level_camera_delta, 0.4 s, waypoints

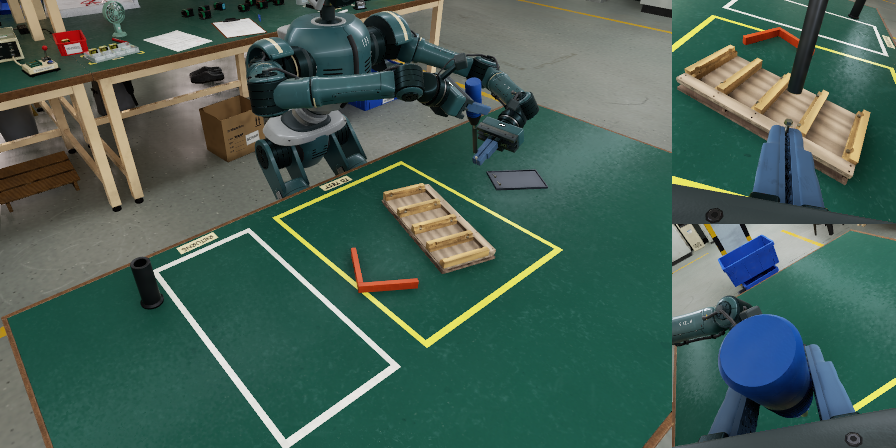R 325 475 1089, 85 39 35, 32 14 -94, 35. L 362 643 1135, -66 42 -63, -69 0 73, 2. Base. Camera 1535, -1 60 80, 100 1 0

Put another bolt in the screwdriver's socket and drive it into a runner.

R504512509500500500466 L500499500500500500498 B500500500
